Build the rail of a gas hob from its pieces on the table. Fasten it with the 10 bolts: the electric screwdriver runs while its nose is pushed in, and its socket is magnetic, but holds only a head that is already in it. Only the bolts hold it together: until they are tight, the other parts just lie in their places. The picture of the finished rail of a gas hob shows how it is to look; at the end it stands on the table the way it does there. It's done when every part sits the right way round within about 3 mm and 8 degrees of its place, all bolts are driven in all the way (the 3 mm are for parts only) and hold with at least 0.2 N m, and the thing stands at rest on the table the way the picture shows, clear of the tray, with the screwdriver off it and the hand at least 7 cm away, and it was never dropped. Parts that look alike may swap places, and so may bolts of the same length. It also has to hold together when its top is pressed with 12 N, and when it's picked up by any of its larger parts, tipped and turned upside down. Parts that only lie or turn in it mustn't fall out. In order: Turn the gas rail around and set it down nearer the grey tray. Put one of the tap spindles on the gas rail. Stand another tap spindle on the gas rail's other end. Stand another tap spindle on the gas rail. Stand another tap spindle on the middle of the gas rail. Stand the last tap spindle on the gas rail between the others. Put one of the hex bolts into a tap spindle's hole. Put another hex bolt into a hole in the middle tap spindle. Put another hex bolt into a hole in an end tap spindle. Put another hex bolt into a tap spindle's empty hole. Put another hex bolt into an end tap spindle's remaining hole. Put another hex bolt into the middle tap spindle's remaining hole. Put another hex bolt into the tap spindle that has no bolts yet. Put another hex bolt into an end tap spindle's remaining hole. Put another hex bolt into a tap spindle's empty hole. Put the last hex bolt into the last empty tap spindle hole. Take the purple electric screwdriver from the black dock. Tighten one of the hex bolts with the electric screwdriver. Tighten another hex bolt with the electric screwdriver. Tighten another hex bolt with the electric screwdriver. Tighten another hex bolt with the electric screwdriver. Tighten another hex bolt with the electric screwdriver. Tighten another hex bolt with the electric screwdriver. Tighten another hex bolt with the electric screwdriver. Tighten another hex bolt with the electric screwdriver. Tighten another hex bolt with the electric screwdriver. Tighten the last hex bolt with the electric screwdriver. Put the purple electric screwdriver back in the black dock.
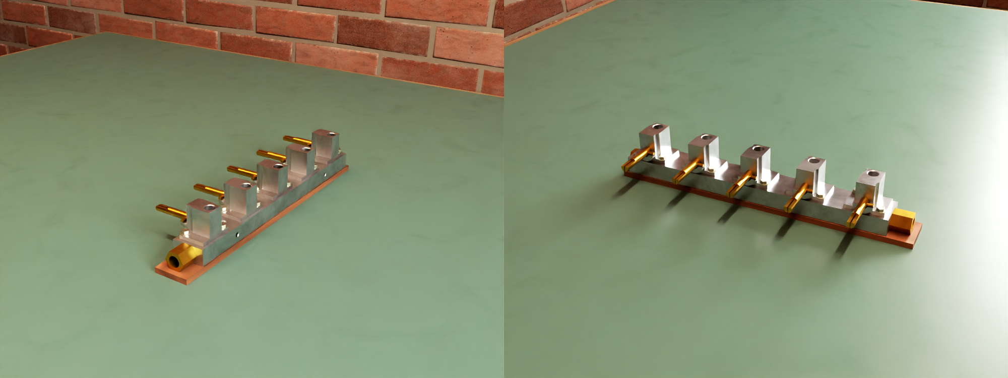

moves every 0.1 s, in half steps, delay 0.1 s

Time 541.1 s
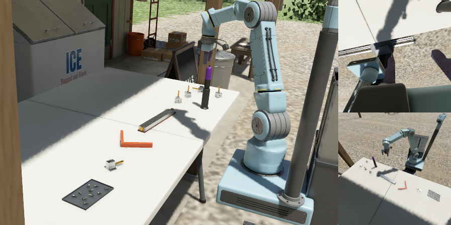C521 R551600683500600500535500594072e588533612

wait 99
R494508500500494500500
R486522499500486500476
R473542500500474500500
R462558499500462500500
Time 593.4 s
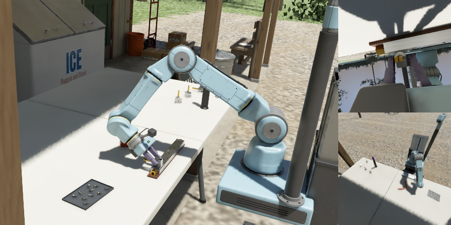C521 R504668559574561472535500594029e518575586

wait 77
R500498500
R496488501
R490476504
R485470508
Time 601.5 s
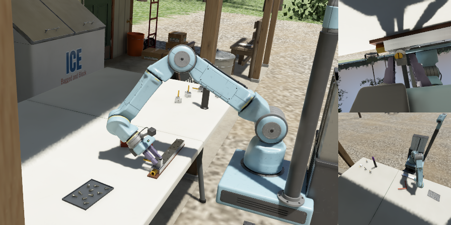C521 R504666559574561472535500594029e518574586

R485466508
R490462504
R496460501
R499460501
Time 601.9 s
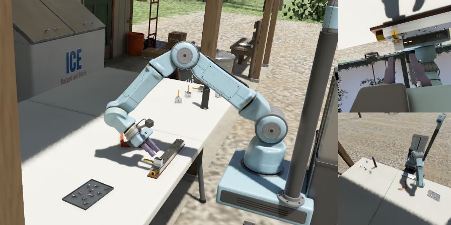C521 R501659560574561472535500594029e520571587

R499460501
R499460501
R499460501
R499460499
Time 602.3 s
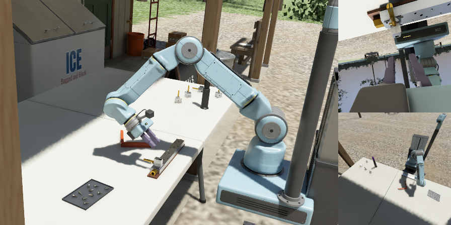C521 R501650561574561472535500594029e524566587

R500460497
R499460499500500500500
R499460499
R500460500500500503500
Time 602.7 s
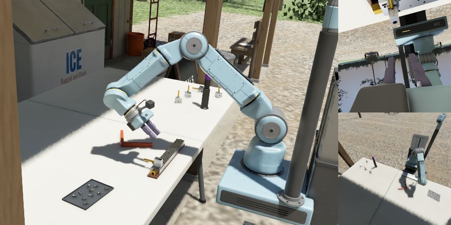C521 R501640560574562472535500594029e528561586

R499460501503502506500
R499456501505502509500
R499456501508504512500
R500454500509506516500
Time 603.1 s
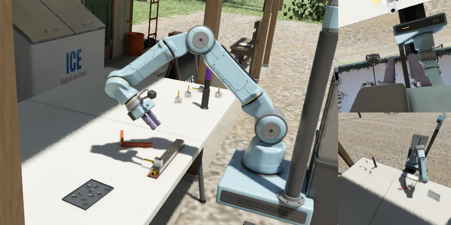C521 R500632560570566473536499593029e532556586

R500454500510506520500
R501448499513506526500
R501442501515508529500
R501438501515510532500
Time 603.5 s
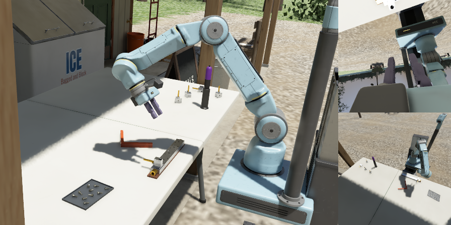C521 R500621560556579476541498591029e543546583

R500436500517512533500
R500442500514510530500
R500456500510508523500
R499478499505504512500
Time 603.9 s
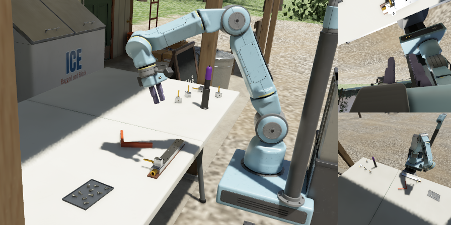C521 R501608561535592482548499587029e558536579

hold
hold
hold
hold
hold
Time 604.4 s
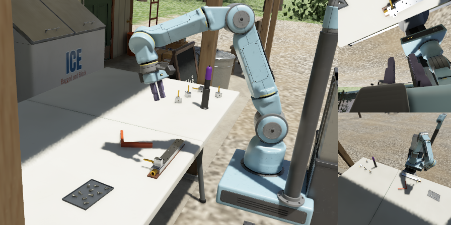C521 R500606560532593483550499587029e562534578

B500496500
B500488500
B500479500
B500470500
B500463500
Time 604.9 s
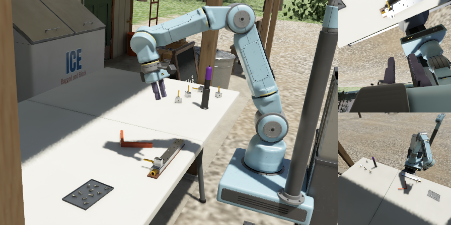C521 R502607565532593483550499587029e563534582

B500456500
B500449500
B500443500
B500440500
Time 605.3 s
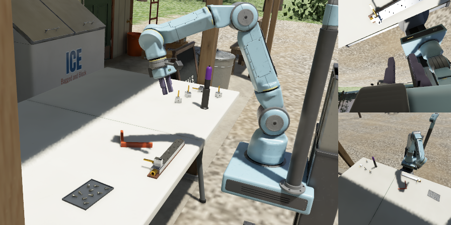C521 R509607582532593483550499587029e570534600

B500436500
B500433500
B500431500
B500432500
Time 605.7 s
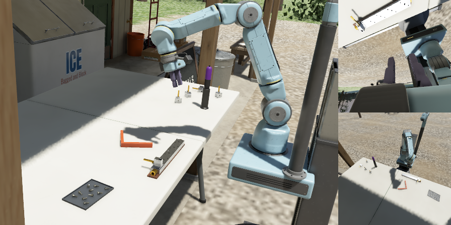C521 R518607608532593483550499587029e579534625

B500433500
B500436500
B500439500
R500500500 B500442500
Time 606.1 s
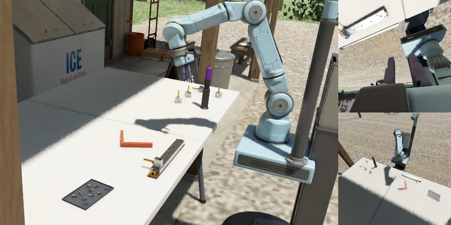C521 R530607638532593483550499587029e592534659

B500447500
B500453500
B500461500
B500468500
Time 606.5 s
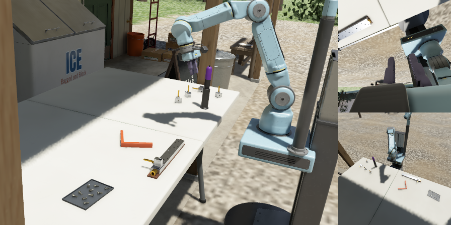C521 R537606657532593483550499587029e598534675

B500476500
B500487500
hold
hold
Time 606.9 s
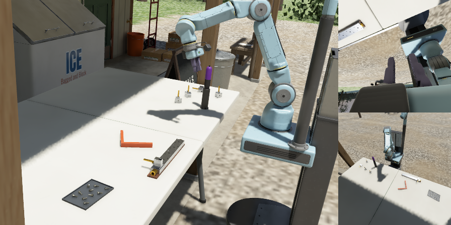C521 R541606667532593483550499587029e602534685

hold
hold
hold
hold
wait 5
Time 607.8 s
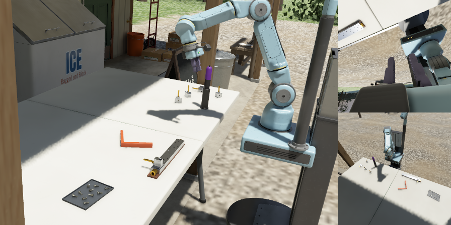C521 R540606667532593483550499587029e602534685

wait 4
R500498503501500501500
R505490512505500509500
R511484528509502516500
R520478555510504520500
R524478578509506519500
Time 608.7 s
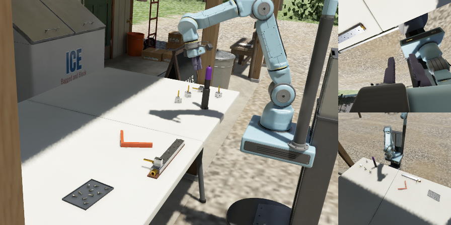C521 R542605670526596486550499587029e606532684

R532482592506506513500
R532492595503506506500
R531498601501506501500
R532500598500506500500
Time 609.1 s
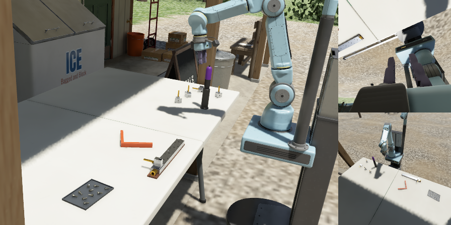C521 R548601689515598490554500584029e618528686

R533500597499506499500
R532500598499506499500
R531500601499506499500
R533500602499506499500
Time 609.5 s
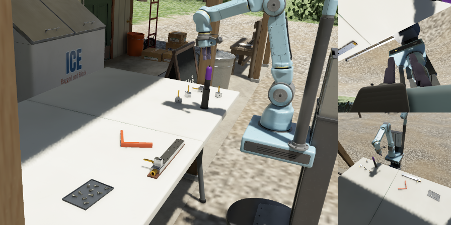C521 R554601710515598488558501582029e621528691

R533500602500506497500
R534500601500506497500
R533500599499506499500
R533500599499506499500
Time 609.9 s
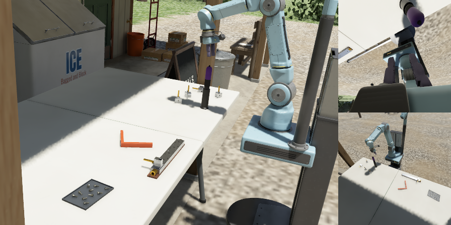C521 R562601732516598487561501579029e620529697

R534496601499506499500
R534496598499506499500
R533498599499506499500
R531500601499506499500
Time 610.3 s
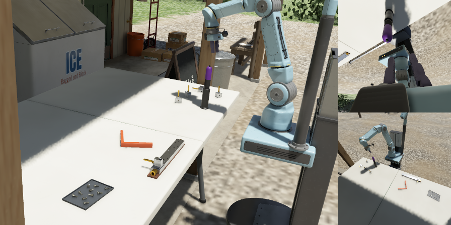C521 R569600754516597484565502576029e617532706

R533500599500506497500
R534504601500506497500
R534510598499506499500
R533520597497506497500
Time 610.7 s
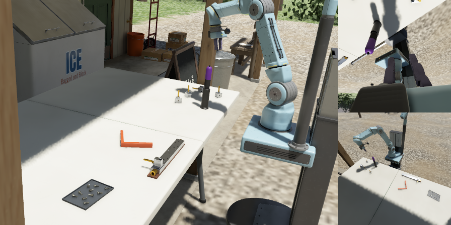C521 R576601776517597483568501573029e613537718

R528540585495508494500
R522564569490508492500
R516580548489506491500
R513588529488506489500
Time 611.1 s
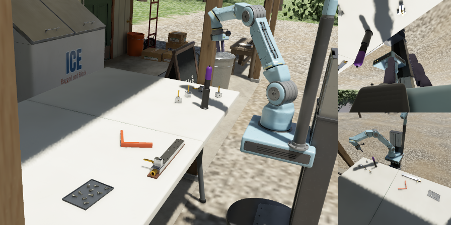C521 R582609794520595477572502569029e608548734

R505592514488506489500
R502594509488504489500
R500592506489504488500
R500590508489504488500
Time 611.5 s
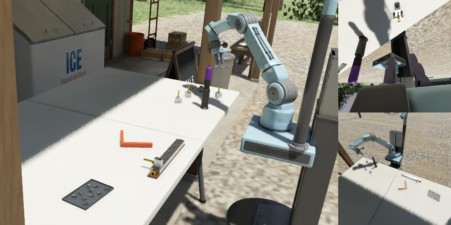C521 R584629799526591467575502566029e603559744

R500588508488504489500
R503582506488504489500
R503580506491504490500
R503578506491504490500
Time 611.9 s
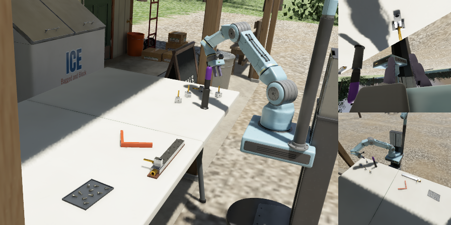C521 R584648800533585459577502564029e598572753

R503568503492504491500
R503560503493504493500
R503546500496502496500
R506534497
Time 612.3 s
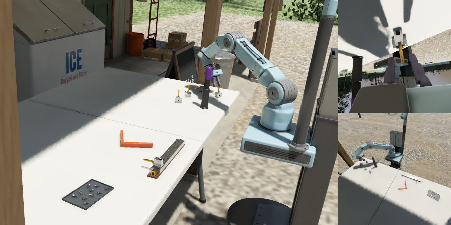C521 R585663801537580452579500562029e594585759

R504524496499500499500
R503520497
R503516497
R503508497
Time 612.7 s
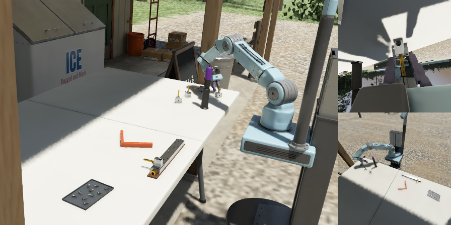C521 R585669801538578451579500561029e594589760

R501504499
hold
hold
hold
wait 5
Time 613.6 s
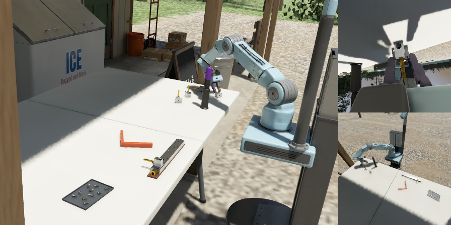C521 R586670800538579451579500561029e594589760

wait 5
R500504500
R500510497
R502516496
R503518495
R504516496
